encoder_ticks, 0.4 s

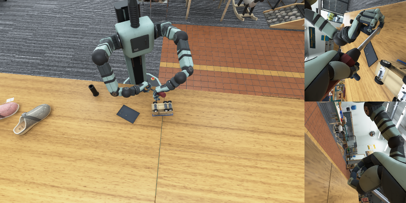R joints 122 18 2 98 -68 -31 -109, 454 -56 101, 24 62 -75, -53 73 43, 0, tips 15 35 90, 16 44 91, 6 36 58, -9 34 52. L joints 116 0 21 52 -52 -48 -75, 584 -53 171, 31 -33 -89, 52 84 -13, 0, tips 15 -53 99, 18 -64 105, 4 -33 102, -10 -49 102. Torso joints 607. Base. Camera 1013 -270 983, -45 18 -87, 40 92 -1
3433,2257,2068,3166,1279,1691,810,0,15,35,90,16,44,91,6,36,58,-9,34,52,3367,2050,2286,2639,1453,1499,1190,0,15,-53,99,18,-64,105,4,-33,102,-10,-49,102,607,0,0,2048

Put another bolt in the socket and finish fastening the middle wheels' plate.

3439,2264,2057,3187,1283,1701,812,0,15,36,90,16,43,91,5,36,58,-9,34,52,3367,2050,2286,2621,1450,1493,1180,0,16,-77,81,19,-57,104,5,-26,98,-10,-50,102,607,0,0,2048
